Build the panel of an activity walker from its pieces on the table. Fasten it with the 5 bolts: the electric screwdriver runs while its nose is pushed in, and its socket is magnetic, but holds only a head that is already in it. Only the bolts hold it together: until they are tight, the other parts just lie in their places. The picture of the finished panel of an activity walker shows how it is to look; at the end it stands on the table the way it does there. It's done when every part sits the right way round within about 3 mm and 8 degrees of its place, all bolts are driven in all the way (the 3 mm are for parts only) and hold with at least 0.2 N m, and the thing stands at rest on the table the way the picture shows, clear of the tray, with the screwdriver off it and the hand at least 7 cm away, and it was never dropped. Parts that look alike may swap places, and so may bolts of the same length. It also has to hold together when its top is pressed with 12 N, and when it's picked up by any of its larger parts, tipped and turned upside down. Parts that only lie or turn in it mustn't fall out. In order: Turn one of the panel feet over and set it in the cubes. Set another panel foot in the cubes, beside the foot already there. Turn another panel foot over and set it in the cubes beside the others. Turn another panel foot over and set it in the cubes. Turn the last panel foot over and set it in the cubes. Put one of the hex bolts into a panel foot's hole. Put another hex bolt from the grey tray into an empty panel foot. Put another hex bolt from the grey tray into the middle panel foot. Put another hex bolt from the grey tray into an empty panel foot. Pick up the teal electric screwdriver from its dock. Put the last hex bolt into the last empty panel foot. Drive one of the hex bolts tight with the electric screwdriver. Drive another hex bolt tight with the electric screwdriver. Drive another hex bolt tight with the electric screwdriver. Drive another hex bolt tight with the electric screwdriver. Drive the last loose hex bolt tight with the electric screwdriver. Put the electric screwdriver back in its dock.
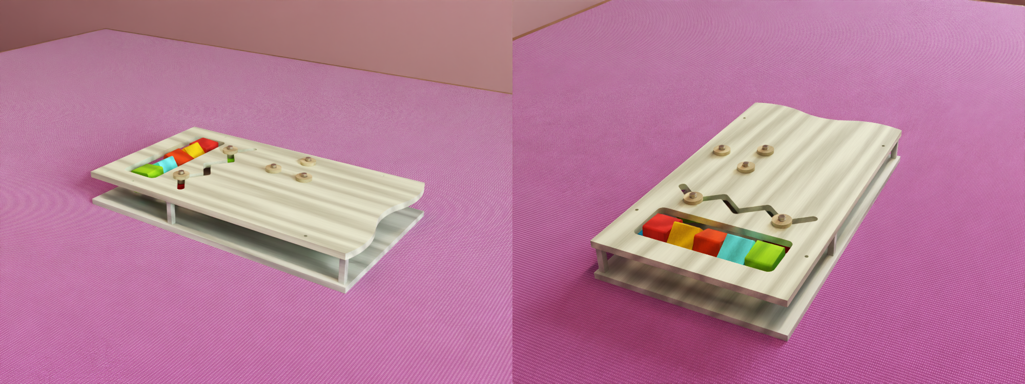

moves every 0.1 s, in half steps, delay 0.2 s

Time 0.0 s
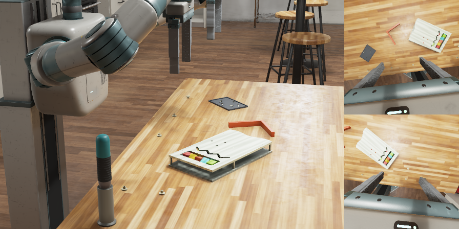C519 R502592626500600500476500403128e461564563 L531592737500600500477500403128e526564812

R498498502 L498498502
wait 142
B499500500
B493504497
B481510493
B467517487
B455523484
B447527481
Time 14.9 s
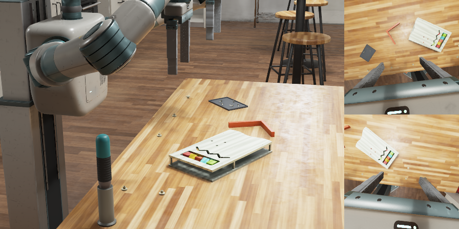C519 R499593627499600500476500403128e457564565 L530593738499600500476500403128e524564814

B445529480
L502502500 B447528480
B454525482
B463519486
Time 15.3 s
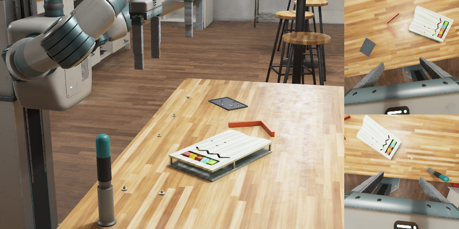C519 R476592638500600500471500404128e433564577 L512592747500600500471500404128e512564822

B476512491
hold
hold
hold
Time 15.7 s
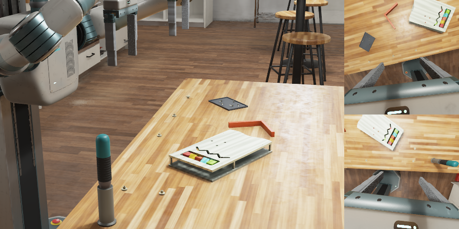C519 R460592647500600500467500406128e414564588 L501592755500600500467500406128e504564829

hold
hold
R491494504
hold
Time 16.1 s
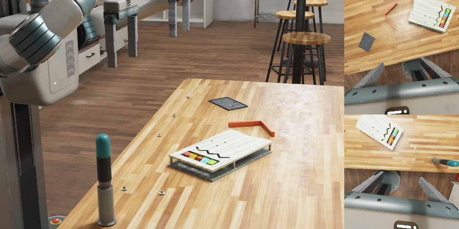C519 R461593646499600500467500406128e414564588 L502593754499600500467500406128e504564829

hold
hold
hold
hold
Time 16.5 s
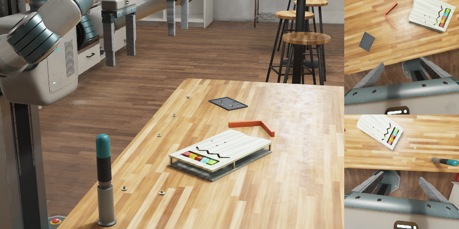C519 R460592647500600500467500406128e414564588 L501593754500600500467500406128e503564830

hold
hold
hold
hold
